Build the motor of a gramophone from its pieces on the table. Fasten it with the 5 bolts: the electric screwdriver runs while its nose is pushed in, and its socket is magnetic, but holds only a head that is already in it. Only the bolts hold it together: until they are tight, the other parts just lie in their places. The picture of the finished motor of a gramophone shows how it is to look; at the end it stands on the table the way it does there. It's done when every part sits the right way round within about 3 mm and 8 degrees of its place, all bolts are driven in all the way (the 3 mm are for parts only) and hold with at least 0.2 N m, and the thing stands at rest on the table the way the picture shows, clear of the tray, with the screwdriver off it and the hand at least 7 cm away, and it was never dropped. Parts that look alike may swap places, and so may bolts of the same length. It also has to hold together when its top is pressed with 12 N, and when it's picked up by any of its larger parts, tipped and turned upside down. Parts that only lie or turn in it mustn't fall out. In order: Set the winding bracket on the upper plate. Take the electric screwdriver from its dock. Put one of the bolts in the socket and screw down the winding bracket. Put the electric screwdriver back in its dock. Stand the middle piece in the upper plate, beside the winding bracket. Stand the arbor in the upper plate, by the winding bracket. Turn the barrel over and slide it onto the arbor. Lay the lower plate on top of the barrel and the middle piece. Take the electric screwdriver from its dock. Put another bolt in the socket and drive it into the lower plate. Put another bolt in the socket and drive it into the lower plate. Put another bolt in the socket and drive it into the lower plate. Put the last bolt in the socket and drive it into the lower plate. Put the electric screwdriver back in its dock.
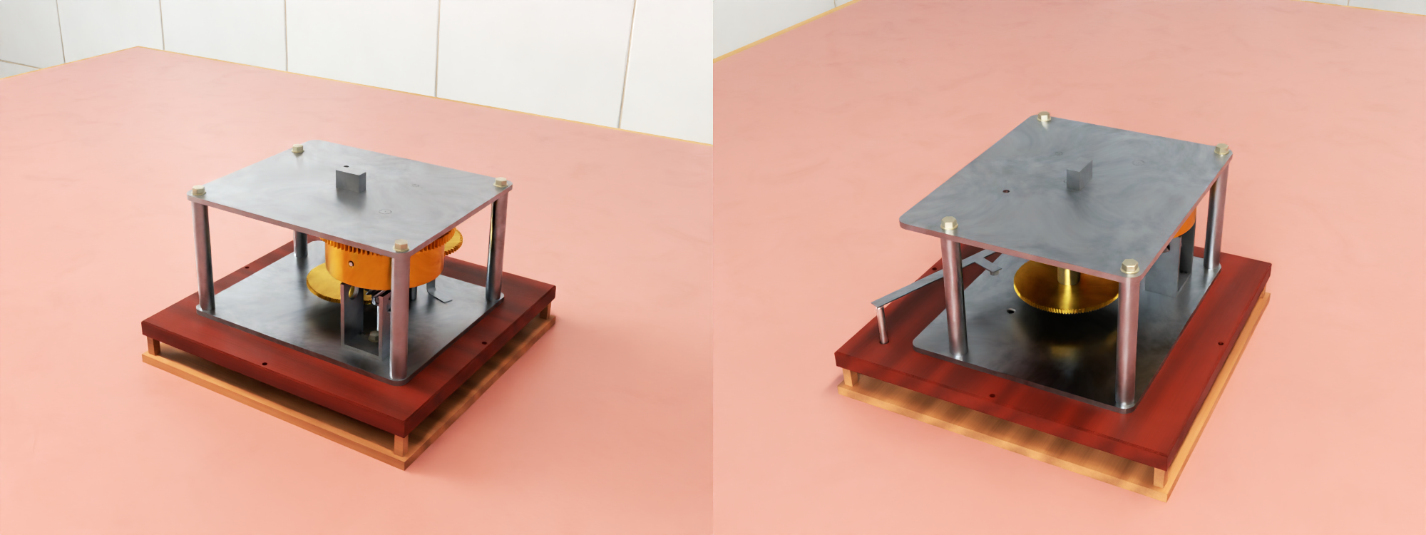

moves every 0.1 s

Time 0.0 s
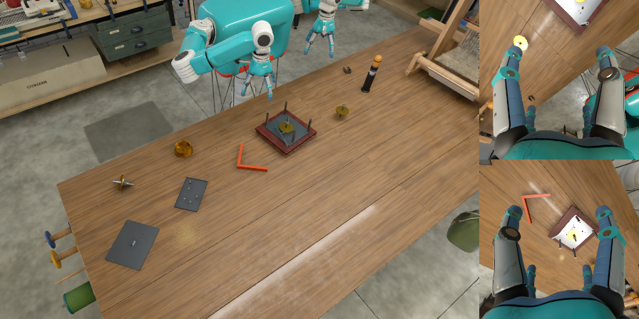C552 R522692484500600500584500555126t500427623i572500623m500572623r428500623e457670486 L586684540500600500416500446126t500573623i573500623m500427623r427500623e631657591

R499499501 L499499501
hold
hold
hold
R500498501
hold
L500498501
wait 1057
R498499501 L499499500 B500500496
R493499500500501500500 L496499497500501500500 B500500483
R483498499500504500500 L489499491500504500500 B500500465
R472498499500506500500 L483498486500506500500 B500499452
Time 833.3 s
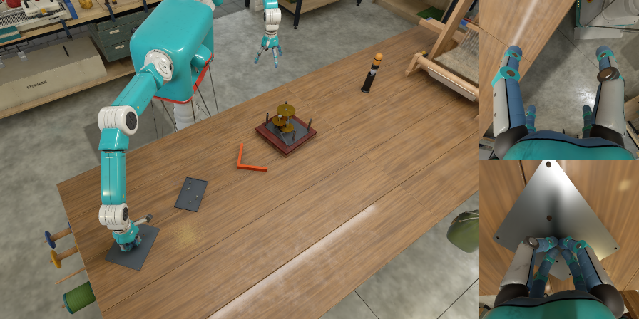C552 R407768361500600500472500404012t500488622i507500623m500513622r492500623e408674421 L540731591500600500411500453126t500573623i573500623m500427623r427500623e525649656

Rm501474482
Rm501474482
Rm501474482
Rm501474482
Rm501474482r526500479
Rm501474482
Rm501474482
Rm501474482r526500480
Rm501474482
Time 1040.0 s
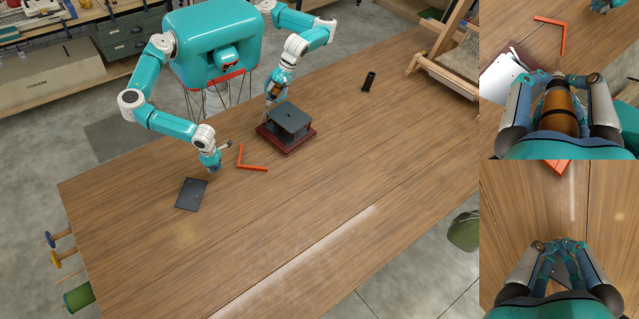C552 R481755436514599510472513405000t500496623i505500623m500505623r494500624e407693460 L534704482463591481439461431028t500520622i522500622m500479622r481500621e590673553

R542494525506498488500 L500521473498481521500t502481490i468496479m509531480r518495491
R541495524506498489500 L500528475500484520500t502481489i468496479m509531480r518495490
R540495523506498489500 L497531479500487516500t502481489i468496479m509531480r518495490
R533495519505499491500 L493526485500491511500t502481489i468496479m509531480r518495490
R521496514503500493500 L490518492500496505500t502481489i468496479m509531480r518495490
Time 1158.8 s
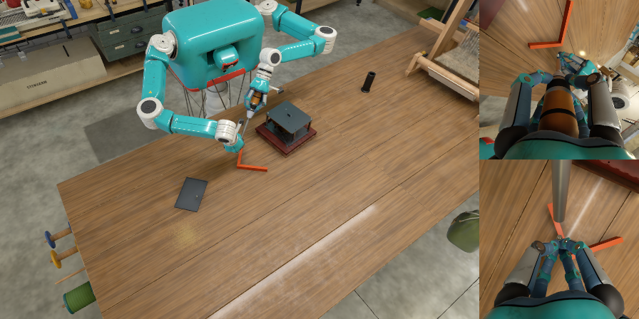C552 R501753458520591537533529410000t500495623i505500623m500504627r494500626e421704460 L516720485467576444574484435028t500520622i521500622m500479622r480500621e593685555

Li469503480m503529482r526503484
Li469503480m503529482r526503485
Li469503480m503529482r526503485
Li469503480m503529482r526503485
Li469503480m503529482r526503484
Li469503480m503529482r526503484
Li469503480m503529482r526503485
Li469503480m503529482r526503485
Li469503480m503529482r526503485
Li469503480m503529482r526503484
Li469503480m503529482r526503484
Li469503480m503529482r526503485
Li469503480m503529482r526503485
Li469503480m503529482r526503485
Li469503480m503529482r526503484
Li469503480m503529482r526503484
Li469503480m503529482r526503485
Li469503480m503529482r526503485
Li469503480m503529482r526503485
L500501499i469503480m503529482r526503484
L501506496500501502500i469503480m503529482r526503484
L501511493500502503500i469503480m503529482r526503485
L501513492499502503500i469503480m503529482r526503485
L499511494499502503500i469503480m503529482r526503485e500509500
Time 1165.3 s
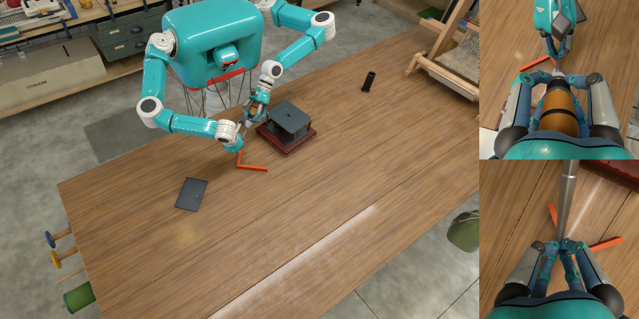C552 R501753458520591537533529410000t500495623i505500623m500504627r494500626e421703461 L515729479462575445412453497028t500520622i521500622m500479622r480500621e589668553

Li469503480m503529482r526503484
Li469503480m502529482r526503484
Li469503480m502529482r526503484
Li469503480m502529482r526503484
Li469503480m502529482r526503484
Li469503480m502529482r526503484
Li469503480m502529482r526503484
Li469503480m502529482r526503484
Li469503480m502529482r526503484
Li469503480m502529482r526503484
Li469503480m502530482r526503484
Li469503480m502530482r526503484
Li469503480m502529482r526503484
Li469503481m502529482r526503485
Li469503481m502530482r526503485
Li469503481m502530482r526503485
Li469503481m502530482r526503485
Li469503481m502530482r526503485
Li469503481m502530482r526503485
Li470503481m502530482r526503485
Li470503481m502530482r526503485
Li470503481m502530482r526503485
Li470503481m502530482r526503485
Li470503481m502530482r526503485
Li470503481m502530482r526503485
Li470503481m502530482r526503485
Li470503481m502530482r526503485
Li470503481m502530482r526503485
Li470503481m502530482r526503485
Li470503481m502530482r526503485
Li470503481m502530482r526503485
Li470503481m502530482r526503485
Li470503481m502530482r526503485
Li470503481m502530482r526503485
Lt500479488i470503481m502530482r526503485
Li470503481m502530482r526503485
Li470503481m502530482r526503485
Li470503481m502530482r526503485
Li470503481m502530482r527503485
Li470503481m502530482r527503485
Li470503481m502530482r527503484
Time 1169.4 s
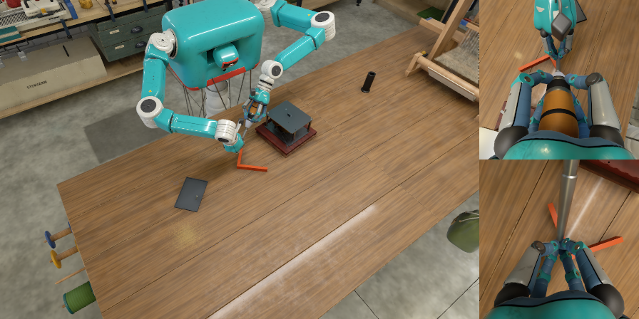C552 R501753458520591537533529410000t500495623i504500623m500505627r494500626e421703461 L515729480462575446412453497028t500520622i521500622m500479622r480500622e589668553

R500499501i469500472m500460467r537500468 Li470503481m502530482r527503484
Rt500515489i477500482m500471479r528500479 Li470503481m502530482r527503484
Rt500502496i494500494m500493493r508500492 Li470503481m502530482r527503484
Rt500494500i506500500m500506497r495500497 Li470503481m502530482r527503484
Rt500493501i507500500m500509498r495500498 Li470503481m502530482r527503484
Rm500505497r496500499 L500498501i470503481m502530482r527503484
Ri504500501 Li470503481m502530482r527503484
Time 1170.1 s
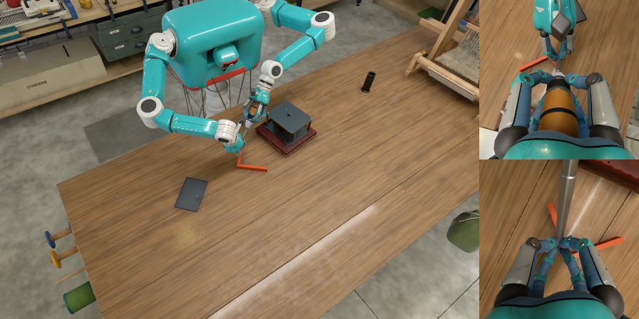C552 R501753458520591537533529410008t500489623i510500622m500511624r490500623e421703461 L515729479462575446412453497028t500520622i521500622m500479622r480500622e589668553

Li470503481m502530482r527503484
Rt500494500i507500501m500505500r495500500 Li470503481m502530482r527503484
Rt500490500i511500501m500507501r493500500 Li470503481m502530482r527503484
R500499501t500490500i511500501 Li470503481m502530482r527503484
Ri509500500m500504500 Li470503481m502530482r527503484
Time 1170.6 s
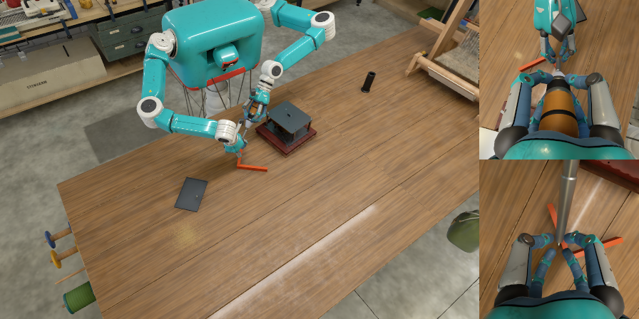C552 R501753458520591537534529410025t500479623i520500623m500517623r483500623e421703461 L515729479462575445412453497028t500520622i521500622m500479622r480500622e589668553

R498500498t500501500i501500500 L500496502i470503481m502530482r527503484
R492501492498499500500i498500500 L502489507i470503481m502530482r527503484
R486501484496498501500r499500500 L506480512500501498500i470503481m502530482r527503484
R479500475492497502500 L511469516501506493500i470503481m502530482r527503484
R473498467488495503500i498500500 L515462518502510488500i470503481m502530482r527503484
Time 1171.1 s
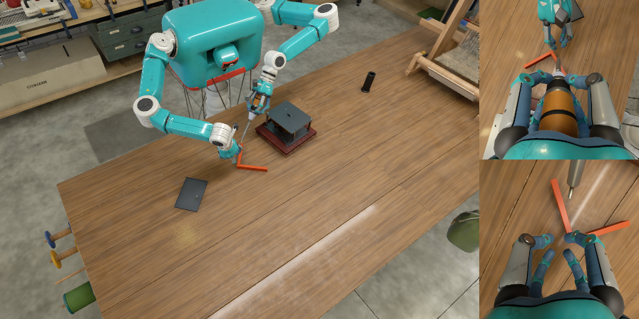C552 R494754449517594529536522409024t500481623i520500623m500518623r481500623e418701460 L519720485464578448409459502028t500520622i521500622m500479622r480500622e591662557

R469498462486494504500i499500500 L518460518503513485500i470503481m502530482r527503484
R468500461486494504500 L521462519504515485500i470503481m502530482r527503484
R468501461486494504500 L522468521505516485500i470503481m502530482r527503484
R467501461486494505500 L522474524505517485500i470503481m502530481r527503483
R465501460486494505500 L522480525506518486500i470503481m502530481r527503483
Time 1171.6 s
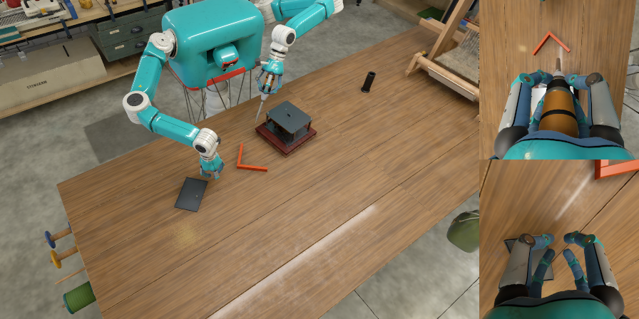C552 R475756426506600505546502411024t500481623i519500623m500518623r481500623e410696460 L531704496475590463405485528028t500520622i521500622m500479622r480500622e594649567

R466501461487494505500 L523485525506517487500i470503481m502530481r527503483
R468501464487494506500 L524489526506517488500i470503481m502530482r527503484
R472500469488495506500 L525493527507518488500i470503481m502530481r527503483
R480498478492496504500 L524495527507518489500i470503481m502530481r527503483e506495515
R487499487495498502500 L523495526507517490500i470503481m502530481r527503483
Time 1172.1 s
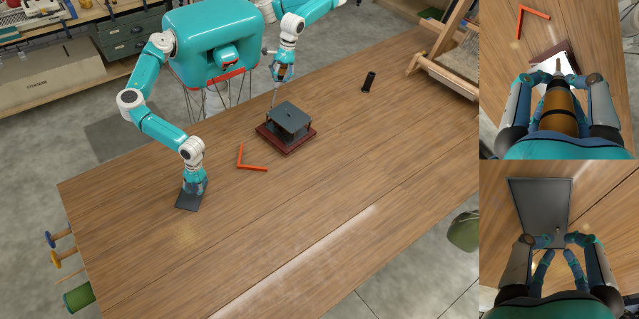C552 R461756409498599486555490417024t500481623i519500623m500518623r481500623e405693460 L545700511486597481418500557028t500520622i521500622m500479622r480500622e598646575

R494499494497499501500 L523495525508517490500i470503481m502530481r527503483
L523496525508518491500i470503481m501530481r527503483
L522497524508517492500i470503481m501530481r527503483
L519499521508515493500i470503481m501530481r527503483
L511504511506512495500i470503481m501530481r527503483
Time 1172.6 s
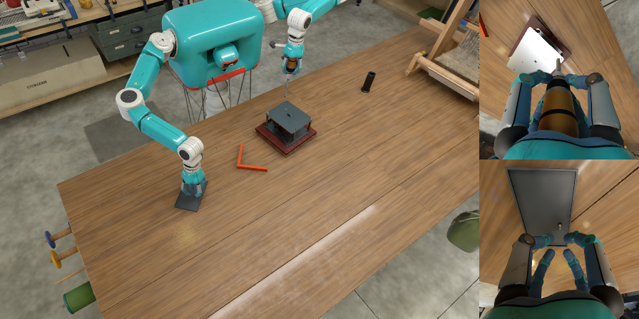C552 R460757408497599484555489417024t500481623i519500623m500518623r481500623e405693460 L557700523498600498440501580028t500520622i521500622m500479622r480500622e602646582

L504509503505509496500i470503481m501530481r527503483
L500506500i470503481m501530481r527503483
Li470503481m501530481r527503483
Li470503481m501530481r527503483
Li470503481m501530481r527503483
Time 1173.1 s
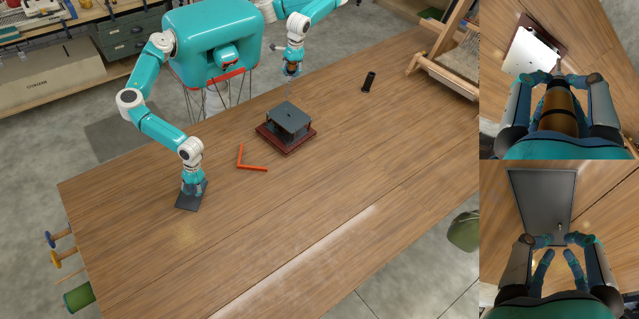C552 R460757408497599485555489417024t500481623i519500623m500518623r481500623e405693460 L558703523501600501445500583028t500520622i521500622m500479622r480500622e601647580

Li470503481m501530481r527503483
Li470503481m501530481r527503483
Li470503481m501530481r527503483
Li470503481m501530481r527503483
Li470503481m501530481r527503483
Li470503481m501530481r527503483
Li470503481m501530481r527503483
Li470503481m501530481r527503483
Li470503481m501530481r527503483
Li470503481m501530481r527503483
Li470503481m501530481r527503483
Li470503481m501530481r527503483
Li470503481m501530481r527503483
Li470503481m501530481r527503483
Li470503481m501530481r527503483
Li470503481m501530481r527503483
Li470503481m501530481r527503483
Li470503481m501530481r527503483
Li470503481m501530481r527503483
Li470503481m501530481r527503483
Li470503481m501530481r527503483
Li470503481m501530481r527503483
Li470503481m501530481r527503483
Li470503481m501530481r527503483
Li470503481m501530481r527503483
Li470503481m501530481r527503483
Li470503481m501530481r527503483
Li470503481m501530481r527503483
Li470503481m501530481r527503483
Li470503481m501530481r527503483
Li470503481m501530481r527503483
Li470503481m501530481r527503483
Li470503481m501530481r527503483
Li470503481m501530481r527503483
Li470503482m501530481r527503483
Li470503482m501530481r527503483
Li470503481m501530481r527503483
Li470503481m501530481r527503483
Li470503481r527503483
Li470503481r527503483
Li470503481r527503483
Li470503481r527503483
Li470503481r527503483
Li470503481r527503483
Li470503481r527503483
Li470503481r527503483
Li470503481r527503483
Li470503481r527503483
Li470503481r527503483
Li470503482m501530481r527503483
Li470503482m501530481r527503483
Li470503482m501530481r527503483
Li470503482m501530481r527503483
Li470503481r527503483
Li470503481r527503483
Li470503482r527503483
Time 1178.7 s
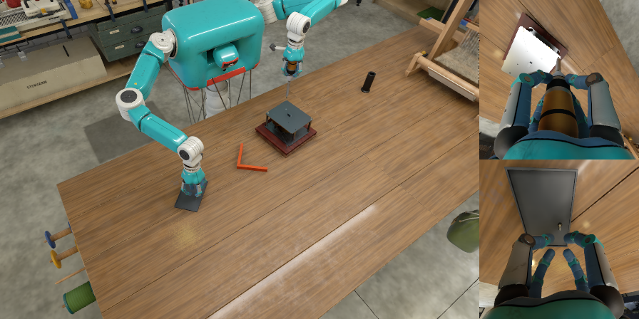C552 R460757408497599485555489417024t500481623i519500623m500518623r481500623e405693460 L558703523501600501444500583028t500520622i521500622m500479622r480500622e601647580

Li470503482r527503483
Li470503482r527503483
Li470503482r527503483
Li470503482r527503483
Li470503482r527503483
Li470503482r527503483
Li470503482r527503483
Li470503482r527503483
Li470503482r527503483
Li470503482r527503483
Li470503482r527503483
Li470503482r527503483
Li470503482r527503483
Li470503482r527503483
Li470503482r527503483
Li470503482r527503483
Li470503482r527503483
Li470503482r527503483
Li470503482r527503483
Li470503482r527503483
Li470503482r527503483
Li470503482r527503483
Lt500480489i470503482r527503483
Li470503482r527503483
Li470503482r527503483
Li470503482r527503483
Li470503482r527503483
Li470503482r527503483
Li470503482r527503483
Li470503482r527503483
Li470503482r527503483
Li470503482r527503483
Li470503482r527503483
Li470503482r527503483
Li470503482r527503483
Li470503482r527503483
Li470503482r527503483
Li470503482m500531480r527503483
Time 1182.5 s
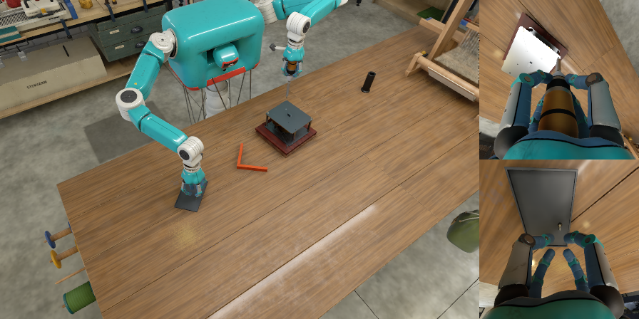C552 R460757408497599485555489417024t500481623i519500623m500518623r481500623e405693460 L558703523501600501444500583028t500520622i521500622m500479622r480500622e601647580

Li470503482r527503483
Li470503482r527503483
Li470503482r527503483
Li470503482r527503483
Li470503482r527503483
Li470503482r527503483
L500499501i470503482r528503483
L500503500i470503482r528503483e500499500
L500506500i470503482r527503483
L500506501i470503482r527503483
L500504502i470503482r527503483
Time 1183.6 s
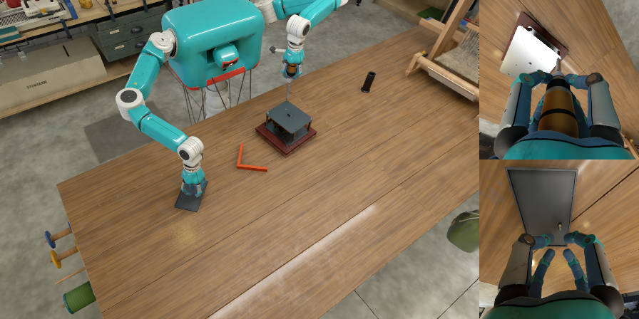C552 R460757408497599485555489417024t500481623i519500623m500518623r481500623e405693460 L558705523501600501444500583028t500520622i521500622m500479622r480500622e601648580

Li470503482r527503483
L499498501i470503482r528503483
Li470503482r528503483
Li470503482r527503483
Li470503482r527503483
Li470503482r528503483
Li470503482r528503483
Li470503482r528503483
Li470503482r527503483
L500499501i470503482r527503483
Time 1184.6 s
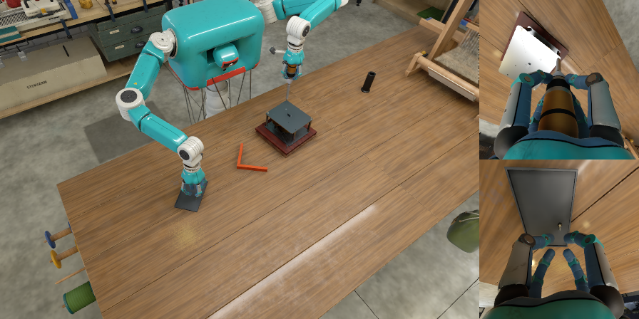C552 R460757408497599485555489417024t500481623i519500623m500518623r481500623e405693460 L558706523501600501444500583028t500520622i521500622m500479622r480500622e602648580

Li470503482r528503483
L500499501i470503482r528503483
L500499501i470503482r528503483
L500499501i470503482r528503483
L499499501i470503482r528503483
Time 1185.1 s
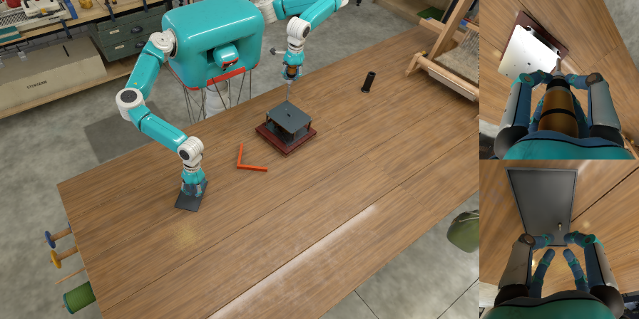C552 R460757408497599485555489417024t500481623i519500623m500518623r481500623e405693460 L558707523501600501444500583028t500520622i521500622m500479622r480500622e602648580

L499500501i470503482r528503483
L499500501i470503482r528503483
L499499501i470503482r528503483
Li470503482r528503483
Li470503482r528503483
Li470503482r528503483
Li470503482r528503483
Li470503482r528503483
Li470503482r528503483
Li470503482r528503483
Li470503482r528503483
Li471503482r528503483
L499500501i471503482r528503483
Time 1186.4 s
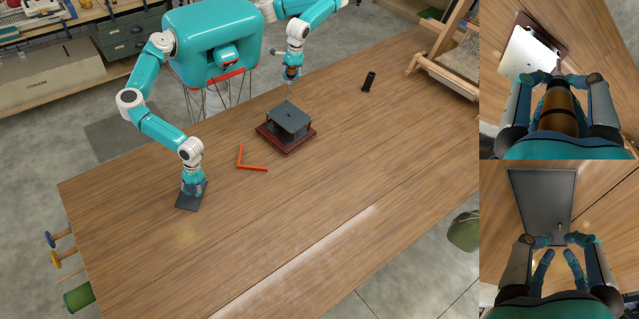C552 R460757408497599485555489417024t500481623i519500623m500518623r481500623e405693460 L558708523501600501444500583028t500520622i521500622m500479622r480500622e602649579

L499502501i470503482r528503483
L500503501i470503482r528503483
L500503501i470503482r528503483
L499503501i471503482r528503483
L499504501i471503482r528503483
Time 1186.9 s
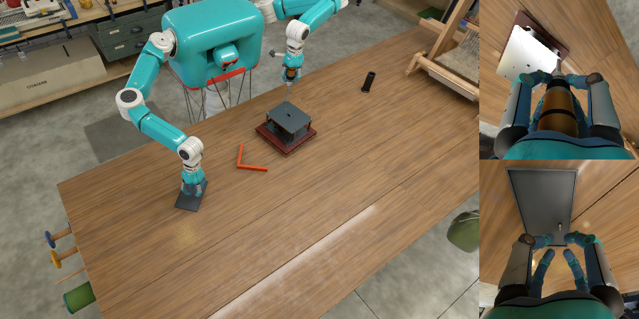C552 R460757408497599484555489417024t500481623i519500623m500518623r481500623e405693460 L558710523501600501444500583028t500520622i521500622m500479622r480500621e602650579

Li471503482r527503483
L500502501i470503482r527503483
Li470503482r527503483
L500502501i470503482r527503484
L500503501i470503482r527503484
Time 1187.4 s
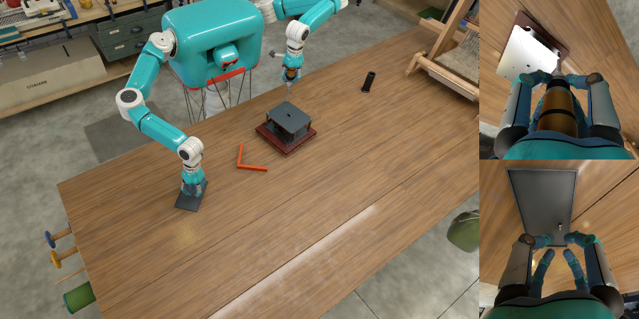C552 R460757408497599485555489417024t500481623i519500623m500518623r481500623e405693460 L558710523501600501444500583028t500520622i521500622m500479622r480500621e602650579

Li470503482r527503484
Li470503482r527503484
Li470503482r527503484
Li470503482r527503484
L500502502i470503482r527503484
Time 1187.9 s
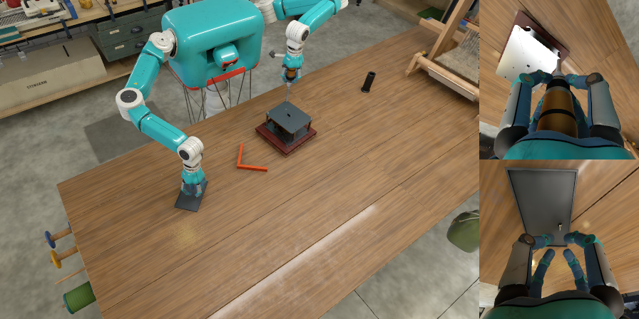C552 R460757408497599485555489417024t500481623i519500623m500518623r481500623e405693460 L558711523501600501444500583028t500520622i521500622m500479622r480500621e602650579

L500503502i470503482r527503484
Li470503482r527503484
Li470503482r527503484
Li470503482r527503484
Li470503482r527503484
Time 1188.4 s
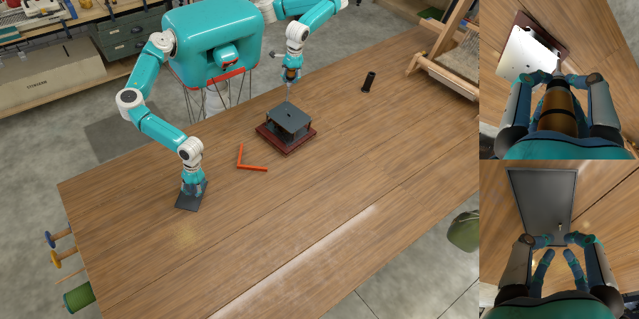C552 R460757408497599484555489417024t500481623i519500623m500518623r481500623e405693460 L558711523501600500444500583028t500520622i521500622m500479622r480500621e602650579

L500502501i470503482r527503484
Li470503482r527503484
Li470503482r527503484
L500503501i470503482r527503484
Li470503482r527503484
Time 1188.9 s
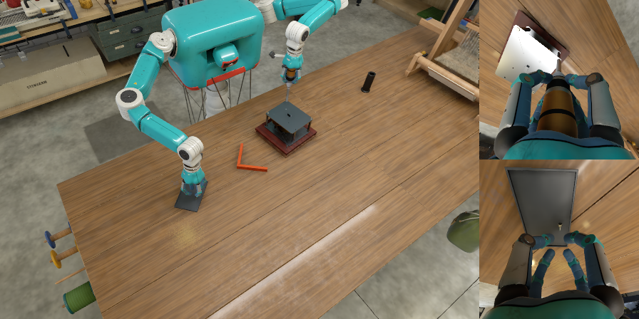C552 R460757408497599484555489417024t500481623i519500623m500518623r481500623e405693460 L558711523501600501444500583028t500520622i521500622m500479622r480500621e602650579

Li470503482r527503484
Li470503482r527503484
Li470503482r527503484
Li470503482r527503484
Li470503482r527503484
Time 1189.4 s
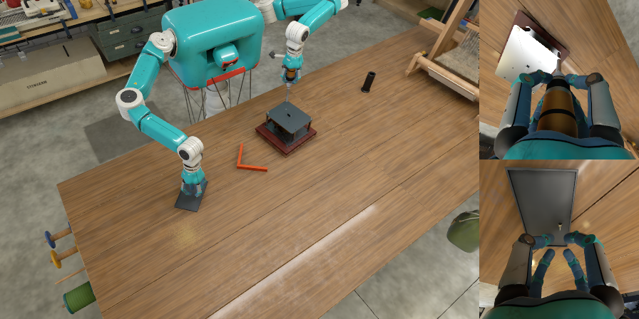C552 R460757408497599484555489417024t500481623i519500623m500518623r481500623e405693460 L558711523501600501444500583028t500520622i521500622m500479622r480500621e602650579

L500503501i470503482r527503484
Li470503482r527503484
Li470503482r527503484
Li470503482r527503484
Li470503482r527503484
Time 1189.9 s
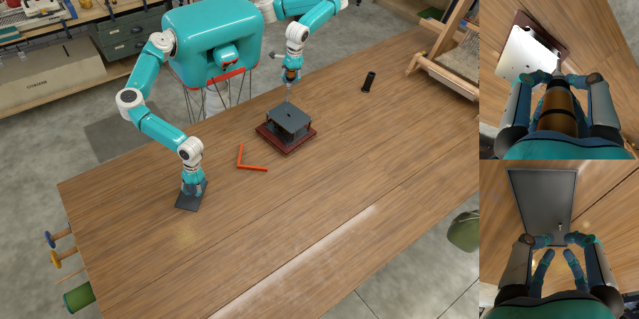C552 R460757408497599484555489417024t500481623i519500623m500518623r481500623e405693460 L558712523501600501444500583028t500520622i521500622m500479622r480500621e602651579

Li470503482r527503484
Li470503482r527503484
Li470503482r527503484
L500503502i470503482r527503484
Li470503482r527503484
Li470503482r527503484
Li470503482r527503484
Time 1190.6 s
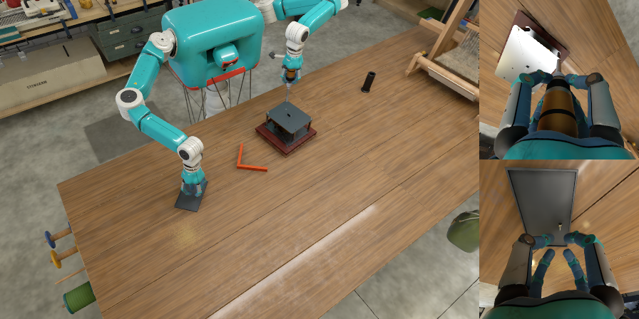C552 R460757408497599484555489417024t500481623i519500623m500518623r481500623e405693460 L558712523501600500444500583028t500520622i521500622m500479622r480500621e602651579

Li470503482r527503484
Li470503482r527503484e516586483
Re499500500 Li470503482r527503484
Lt500479488m500530481r528500482
Li470500481
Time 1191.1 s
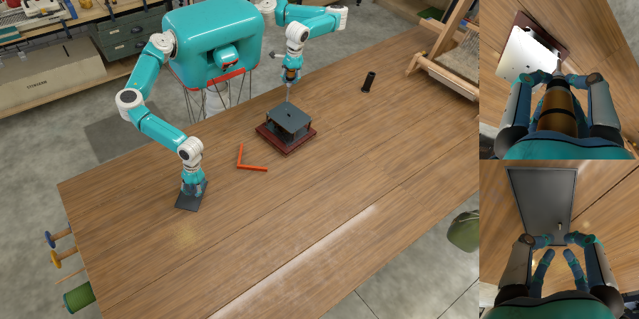C552 R460756408497599484555488417024t500481623i519500623m500518623r481500623e404692460 L558712523500600501444500583028t500520622i522500622m500479622r481500621e606671575

hold
hold
hold
hold
L500502501
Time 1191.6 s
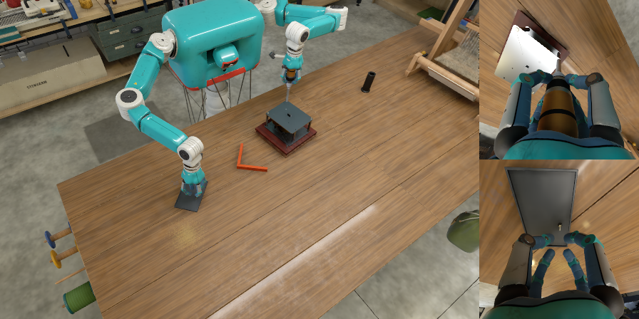C552 R460757408497599484555489417024t500481623i519500623m500518623r481500623e405693460 L558712523501600500444500583028t500520622i522500622m500479621r481500621e606671575

hold
R500498500
L500502501
Li470500482
hold
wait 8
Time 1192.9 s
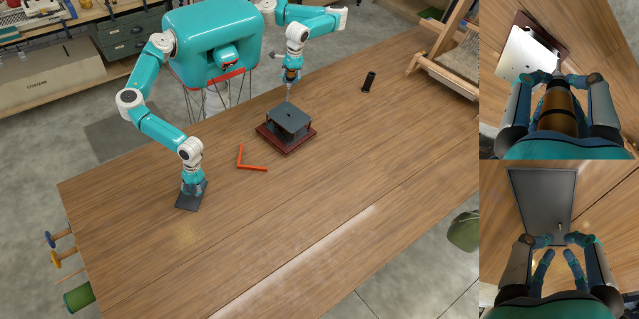C552 R460757408497599484555489417024t500481623i519500623m500518623r481500623e405693460 L558712523501600501444500583028t500520622i522500622m500479621r481500621e606671575

hold
hold
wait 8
L500501501
L500496501
L500489501
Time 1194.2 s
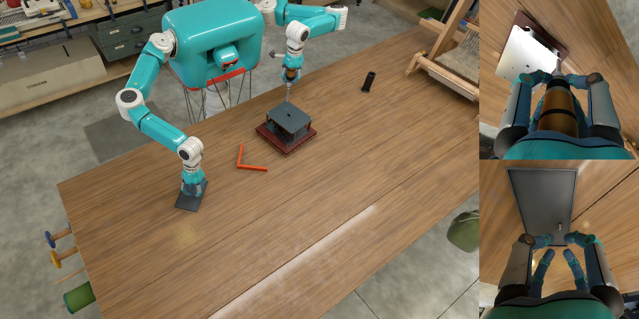C552 R460757408497599485555489417024t500481623i519500623m500518623r481500623e405693460 L558711523501600501445499583028t500521622i522500622m500479622r481500621e606670575

L500482501
L500475501e497480503
L499478502
L498484501
L499491500
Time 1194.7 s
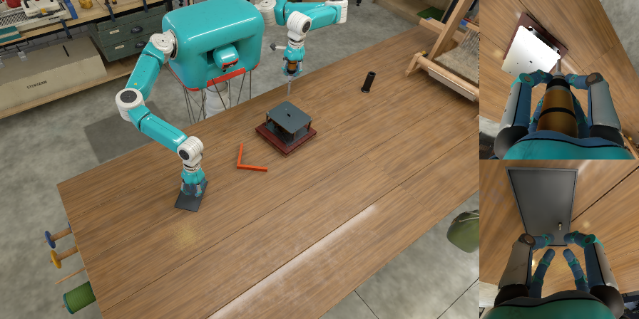C552 R460756408497599484555489417024t500481623i519500623m500518623r481500623e404693460 L558702523501600501444500583028t500521622i522500622m500479622r481500621e605664575

hold
L499497501
hold
hold
hold
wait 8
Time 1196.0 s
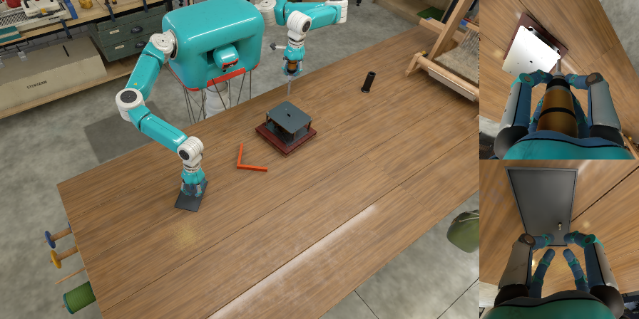C552 R460756408497599485555489417024t500481623i519500623m500518623r481500623e404693460 L558702523501600501444500583028t500521622i522500622m500479622r481500621e605664575

hold
hold
hold
hold
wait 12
Lt500479489
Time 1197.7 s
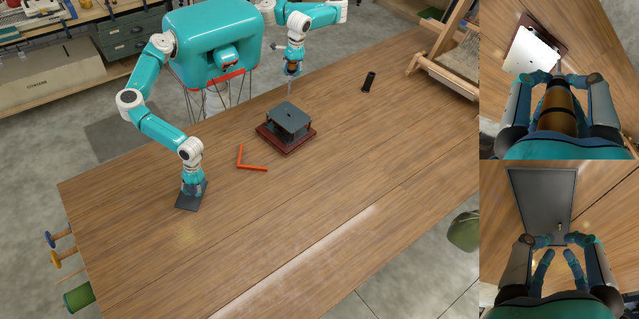C552 R460757408497599485555489417024t500481623i519500623m500518623r481500623e404693460 L558702523501600501444500583028t500521622i522500622m500479622r481500621e605664575

Lm500531480
hold
Lt500479488
hold
hold
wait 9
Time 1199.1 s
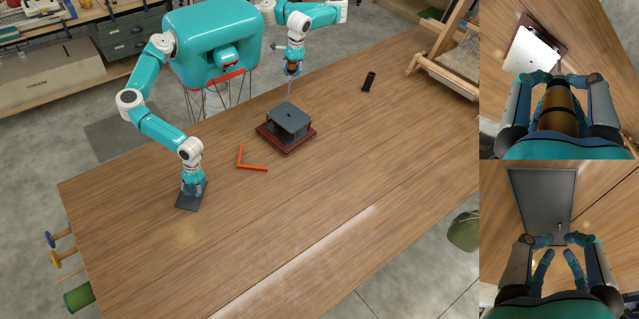C552 R460757408497599485555489417024t500481623i519500623m500518623r481500623e404693460 L558702523501600501444500583028t500521622i522500622m500479622r481500621e605664575

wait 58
Li470501482
Li470501482
Li470501482
Li470501482r528501482
Li470501482r528501482
Li470501482r528501482
Li470501482r528501482
Li470501482r528501482
Li470501482r528501482
Li470501482r528501482
Li470501482r528501482
Li470501482r528501482
Li470501482r528501482
Li470501482r528501482
Li470501482r528501482
Li470501482r528501482
Li470501482r528501482
Li470501482r528501482
Li470501482r528501482
Li470501482r528501482
Li470501482r528501482
Li470501482r528501482
Li470501482r528501482
Li470501482r528501482
Li470501482r528501482
Li470501482r528501482
Li470501482r528501482
Li470501482r528501482
Li470501482r528501482
Li470501482r528501482
Li470501482r528501482
Li470501482r528501482
Li470501482r528501482
Li470501482r528501482
Li470501482r528501482
Li470501482r528501482
Li470501482r528501482
Li470501482r528501482
Li470501482r528501482
Li470501482r528501482
Li470501482r528501482
Li470501482r528501482
Li470501482r528501482
Li470501482r528501482
Li470501482r528501482
Li470501482r528501482
Li470501482r528501482
Li470501482r528501482
Li470501482r528501482
Li470501482r528501482
Li470501482r528501482
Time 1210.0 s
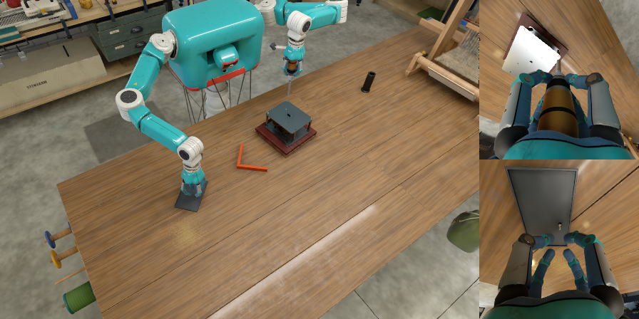C552 R460757408497599485555489417024t500481623i519500623m500518623r481500623e404693460 L558702523501600501444500583028t500521622i522500622m500479622r481500621e605664575

Li470501482r528501482
Li470501482r528501482
Li470501482r528501482
Li470501482r528501482
Li470501482r528501482
Li470501482r528501482
Li470501482r528501482
Li470501482r528501482
Li470501482r528501482
Li470501482r528501482
Li470501482r528501482
Li470501482r528501482
Li470501482r528501482
Li470501482r528501482
Li470501482r528501482
Li470501482r528501482
Li470501482r528501482
Li470501482r528501482
Li470501482r528501482
Li470501482r528501482
Li470501482r528501482
Li470501482r528501482
Li470501482r528501482
Li470501482r528501482
Li470501482r528501482
Li470501482r528501482
Li470502482r528501482
Li470502482r528501482
Li470502482r528501482
Li470502482r528501482
Li470502482r528502482
Li470502482r528502482
Li470502482r528502482
Li470502482r528502482
Li470502482r528502482
Li470502482r528502482
Li470502482r528502482
Li470502482r528502482
Li470502482r528502482
Li470502482r528502482
Li470502482r528502482
Li470502482r528502482
Li470502482r528502482
Li470502482r528502482
Li470502482r528502482
Li470502482r528502482
Li470502482r528502482
Li470502482r528502482
Li470502482r528502482
Li470502482r528502482
Li470502482r528502482
Li470502482r528502482
Li470502482r528502482
R500503500 Li470502482r528502482
R500511499500501500500 Li470502482r528502482
R499518499500502500500 Li470502482r528502482
R499521499 Li470502482r528502482
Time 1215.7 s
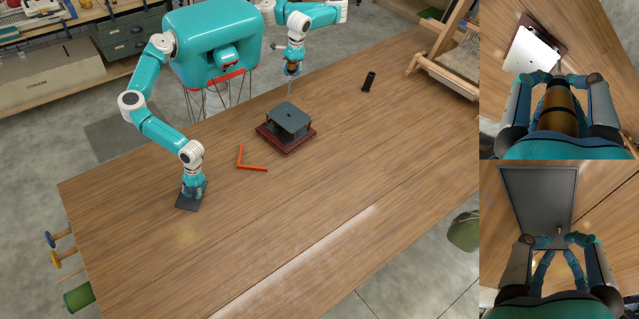C552 R460761408497599485554489416024t500481623i519500623m500518623r481500623e406695460 L558702523501600501444500583028t500521622i522500622m500479622r481500621e605664575

R499518499 Li470502482r528502482
R499512499 Li470502482r528502482
R499505500 Li470502482r528502482
Li470502482r528502482
Li470502482r528502482
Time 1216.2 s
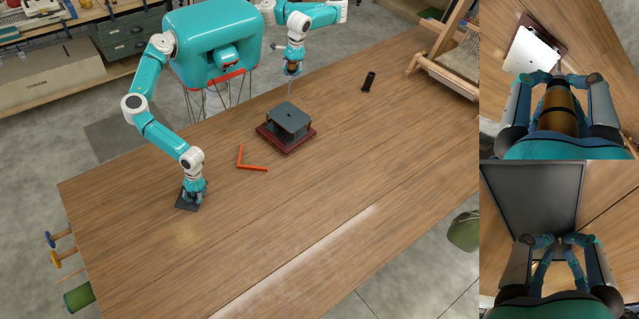C552 R459768407497599485554489416024t500481623i519500623m500518623r481500623e407699460 L558702523501600501444500583028t500521622i522500622m500479622r481500621e605664575

R500498501500501500500 Li470502482r528502482
Li470502482r528502482
Li470502482r528502482
Li470502482r528502482
Li470502482r528502482
Li470502482r528502482
Li470502482m501531480r528502482
Li470502482m501531480r528502482
Li470502482m501531480r528502482
Li470502482m501531480r528502482
Li470502482m501531480r528502482
Li470502482m501531480r528502482
Li470502482m501531480r528502482
Li470502482m501531480r528502482
Li470502482m501531480r528502482
Li470502482m501531480r528502482
Li470502482m501531480r528502482
Li470502482m501531480r528502482
Li470502482m501531480r528502482
Li470502482m501531480r528502482
Li470502482m501531480r528502482
Li470502482m501531480r528502482
R499499500 Li470502482m501531480r528502482
R499500499 Li470502482m501531480r528502482
R500501500 Li470502482m501531480r528502482
